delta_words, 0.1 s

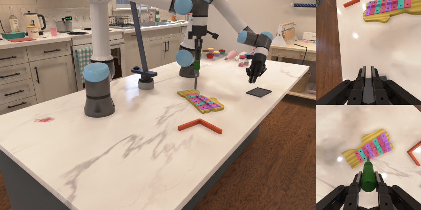R 206 261 1258, 1 100 0, -11 0 -99, 29. L 551 416 1361, -35 78 -52, -54 29 79, 12. Camera 516, 0 39 92, 100 -1 0

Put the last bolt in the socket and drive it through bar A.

R left 12 down 24 tipaway 0 close 29 L right 13 down 1 away 7 tipaway 3 cw 8 tipright 4
